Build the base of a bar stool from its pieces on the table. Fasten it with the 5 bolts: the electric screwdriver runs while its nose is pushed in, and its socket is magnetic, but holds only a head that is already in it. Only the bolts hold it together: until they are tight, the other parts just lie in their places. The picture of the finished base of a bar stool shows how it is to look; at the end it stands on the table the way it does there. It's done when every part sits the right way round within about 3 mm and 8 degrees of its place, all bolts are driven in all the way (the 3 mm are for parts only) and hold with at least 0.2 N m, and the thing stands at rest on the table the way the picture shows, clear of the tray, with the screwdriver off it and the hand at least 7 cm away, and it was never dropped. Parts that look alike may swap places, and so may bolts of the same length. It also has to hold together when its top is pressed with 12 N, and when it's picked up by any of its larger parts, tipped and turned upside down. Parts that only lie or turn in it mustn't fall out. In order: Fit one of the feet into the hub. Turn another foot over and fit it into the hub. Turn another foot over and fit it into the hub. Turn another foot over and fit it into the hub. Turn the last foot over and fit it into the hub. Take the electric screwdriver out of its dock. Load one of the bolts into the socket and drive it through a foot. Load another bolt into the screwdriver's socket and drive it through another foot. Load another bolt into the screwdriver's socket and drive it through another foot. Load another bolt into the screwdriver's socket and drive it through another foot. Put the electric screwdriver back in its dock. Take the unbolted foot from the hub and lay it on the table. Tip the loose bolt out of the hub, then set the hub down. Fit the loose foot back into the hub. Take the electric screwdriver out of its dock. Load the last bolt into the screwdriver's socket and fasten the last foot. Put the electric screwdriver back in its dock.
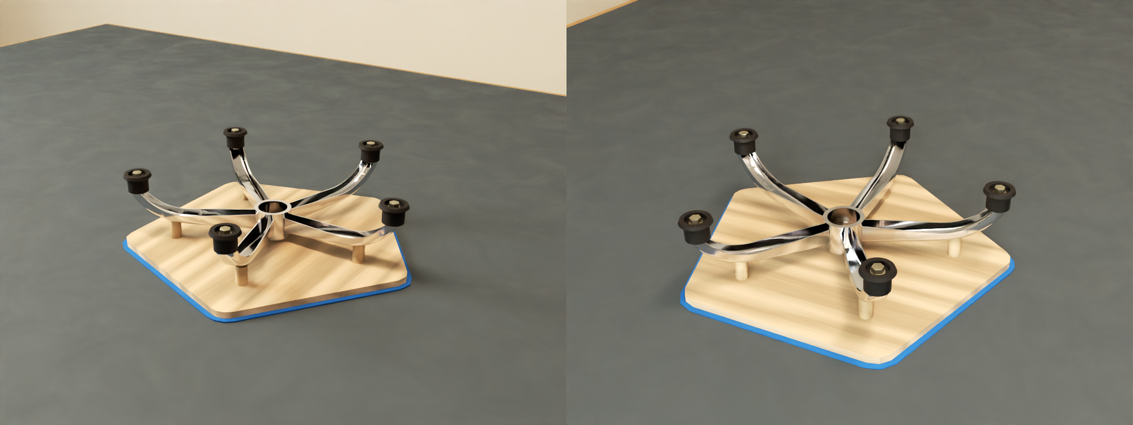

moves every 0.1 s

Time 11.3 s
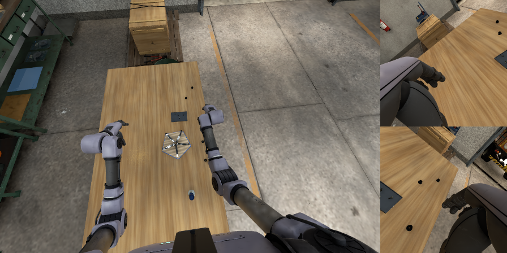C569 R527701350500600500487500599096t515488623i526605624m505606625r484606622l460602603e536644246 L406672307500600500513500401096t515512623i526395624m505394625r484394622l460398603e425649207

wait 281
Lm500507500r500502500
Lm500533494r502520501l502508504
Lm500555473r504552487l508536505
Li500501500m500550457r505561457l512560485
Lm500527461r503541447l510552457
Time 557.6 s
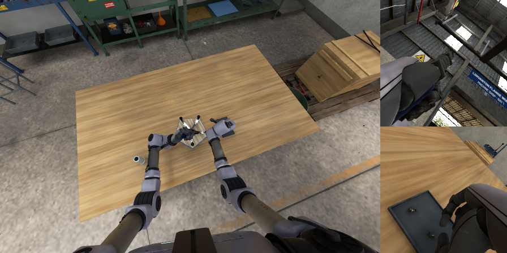C569 R560714330501600500579500562001t515534608i522558610m505543574r489540566l473538559e543649235 L500647287578467447477564427000t566406579i521459573m505461573r489464571l472456573e453649223

B503515491
B501507496
L501500499
hold
hold
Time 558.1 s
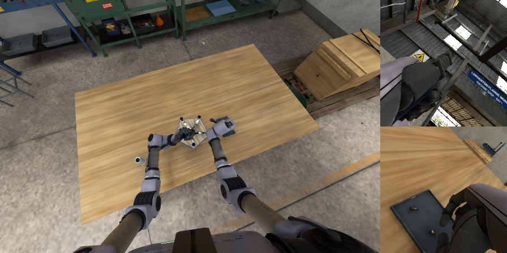C569 R560710329501600500578499563001t515534608i522558610m505543574r489540566l473538559e543645233 L501643285578467448478564427000t566406579i521459573m505461573r489464571l472456573e454645220

hold
hold
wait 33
R500501500
R501503500
R502504501500501500500
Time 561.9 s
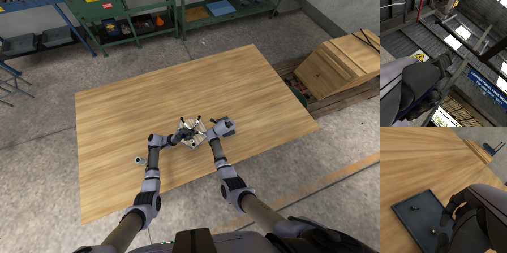C569 R560711328501600500578499563001t515534608i522558610m505543574r489540566l473538559e543645233 L501643285578467448478564427000t566406579i521459573m505461573r489464571l472456573e454645220

R502504501
R502504501
R502505500500501500500
R503505500
R503505501501501501500
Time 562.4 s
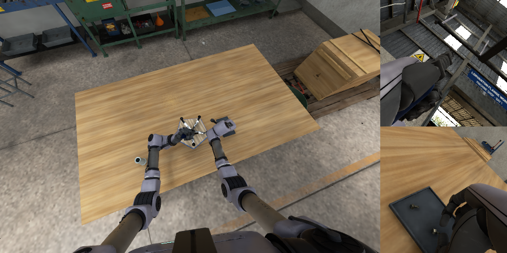C569 R562713329501600500579499561001t515534608i522558610m505543574r489540566l473538559e544645235 L501643285578467448478564427000t566406579i521459573m505461573r489464571l472456573e454645220

R502505501
R502505501500501500500
R501504501
R501504500
R500505500
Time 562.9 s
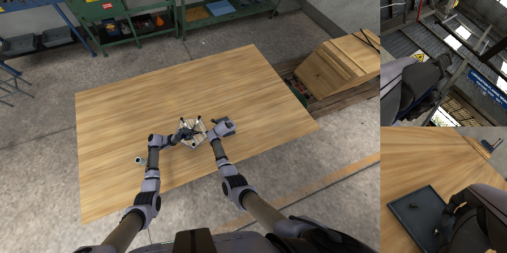C569 R563716329501600500580500560001t515534608i522558610m505543574r489540566l473538559e545644236 L501643285578467448478564427000t566406579i521459573m505461573r489464571l472456573e454646220

R500506500
R499505501
R500504501
R500504500
R500503500
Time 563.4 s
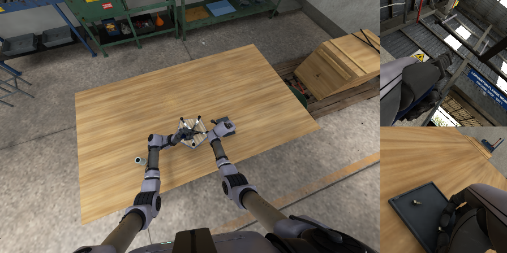C569 R562719329501600500580500560001t515534608i522558610m505543574r489540566l473538559e545644237 L501643285578467448478564427000t566406579i521459573m505461573r489464571l472456573e454645220

R500502501
R500500500
Rt501500500i500501500
hold
hold
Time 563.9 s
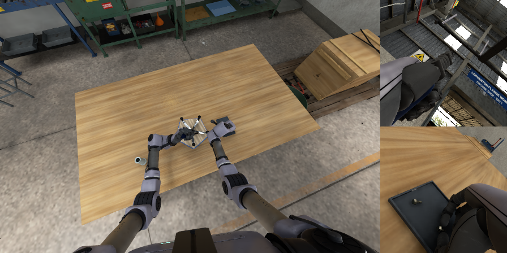C569 R562719329501600500580500560001t516534608i522559610m505543574r489540566l473538559e545644237 L501643285578467448478564427000t566406579i521459573m505461573r489464571l472456573e454645220

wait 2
Rt500503500i500497500
Rt500505500i500495500
hold
Rt500504500i500495500
Rt500503500i500495500
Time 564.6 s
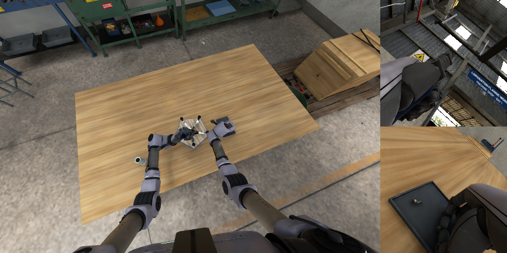C569 R562719329501600500580500560000t516539608i521553610m505543574r489540566l473538559e545644237 L501643285578467448478564427000t566406579i521459573m505461573r489464571l472456573e454645220

Rt499500500i500498500
Rt500501499i500498498r500500499
Rt501503498i500497497m500500497r500500497l500500498
Rt501504498
Rt501505498i499495497m500500497r500500497l500500497
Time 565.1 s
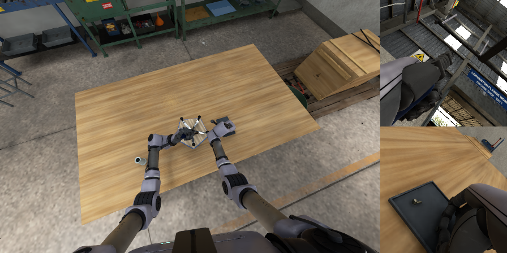C569 R562719329500600500580500560000t515540608i521552609m505543571r489540564l473538558e545644237 L501643285578467448478564427000t566406579i521459573m505461573r489464571l472456573e454645220

Rt501506498i499494497m500500497r500500497
Ri500494496m500500497l500500498
Rt502505498m500500497r500500497l500500498
Rm500500497l500500498
Rt502504498m500500497r500501497l500501498
